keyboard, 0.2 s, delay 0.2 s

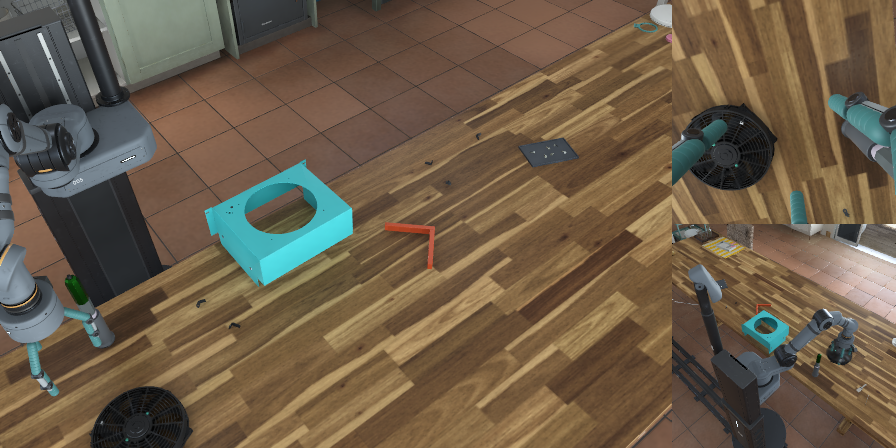R -581 1041 639, -1 100 0, -90 0 44, 122. Base. Camera 1205, -3 72 69, 100 4 0

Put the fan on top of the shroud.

> d3 f33 s4 z6
